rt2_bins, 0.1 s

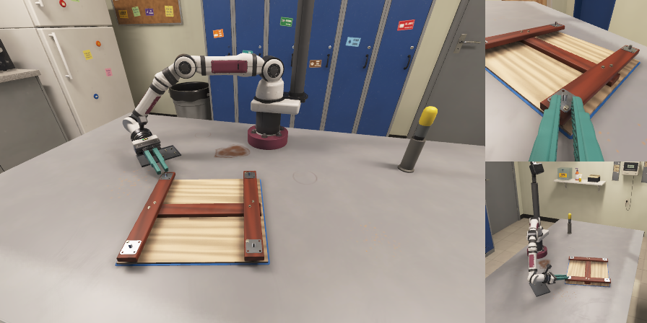R 375 -264 48, 54 77 -34, 82 -58 0, 12. Camera 867 158 434, -81 -26 -52, -29 96 -2

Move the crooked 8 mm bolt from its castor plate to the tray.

0 128 128 128 128 128 128 216
